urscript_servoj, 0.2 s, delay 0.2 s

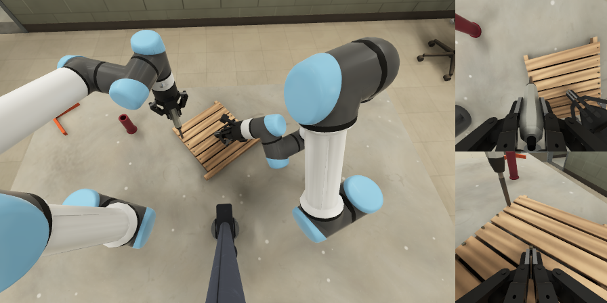R joints 23 29 143 213 58 148, 385 5 55, 30 71 -64, 92 -39 0, 2. L joints 18 -11 120 109 90 41, 390 168 211, 0 0 -100, 38 -93 0, 27. Camera -97 -3 844, 45 -2 -89, -5 -100 0
servoj([0.4088, 0.5122, 2.5022, 3.7215, 1.0144, 2.5856]) # right
rq_move(250) # right
servoj([0.3212, -0.1841, 2.0926, 1.9109, 1.5653, 0.7076]) # left
rq_move(176) # left

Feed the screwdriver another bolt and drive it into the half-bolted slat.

servoj([0.4078, 0.5362, 2.4988, 3.7432, 1.0113, 2.5851]) # right
rq_move(255) # right
servoj([0.3162, -0.1842, 2.1013, 1.9211, 1.5618, 0.7033]) # left
rq_move(205) # left
